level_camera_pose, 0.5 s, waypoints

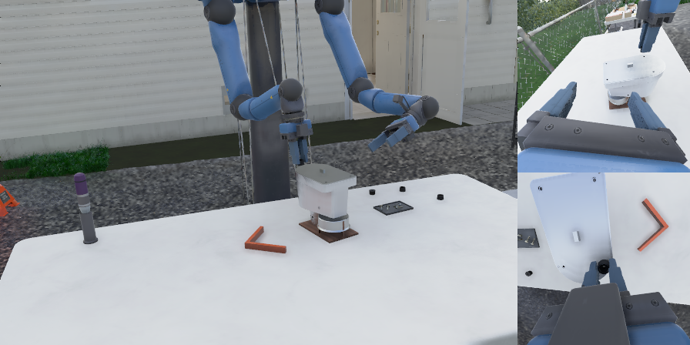R 104 490 1634, 9 99 -14, -85 0 -53, 21. L 362 449 1614, -78 38 -50, -36 37 85, 94. Base. Camera 1480, -2 31 95, 100 6 0
R526623658509599486415500447021 L590612654422538450464537585094 B500500500

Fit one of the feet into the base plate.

R526627659509599486415500447000 B501500500
